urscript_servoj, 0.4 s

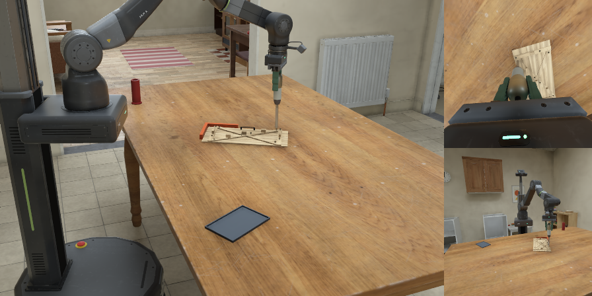R joints -21 63 50 0 67 41, 712 181 947, 1 1 -100, -35 -94 -1, 34. Torso joints 537. Base. Camera 452 -1508 1420, 3 92 -39, 100 -3 0
servoj([-0.3647, 1.0967, 0.8771, 0.0042, 1.1683, 0.7209])
rq_move(176)
set_torso([0.537])
set_base([0.000, 0.000, 0.0000])

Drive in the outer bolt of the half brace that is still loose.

servoj([-0.3642, 1.1046, 0.8757, 0.0041, 1.1616, 0.7200])
rq_move(252)
set_base([0.000, 0.000, -0.0001])
